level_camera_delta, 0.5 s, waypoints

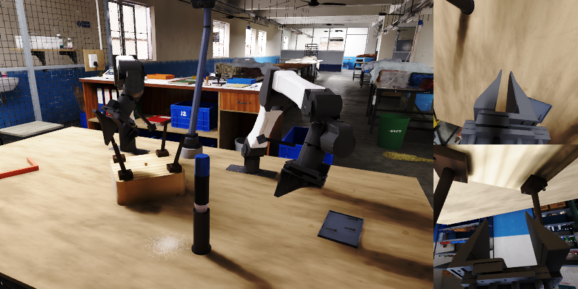R -317 293 908, -41 77 -49, 81 6 -58, 74. L 165 347 700, -29 95 -11, 45 24 86, 16. Camera 1220, 0 30 95, 100 -2 0

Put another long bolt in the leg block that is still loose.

R500500500500500500500 L674543529507501474500
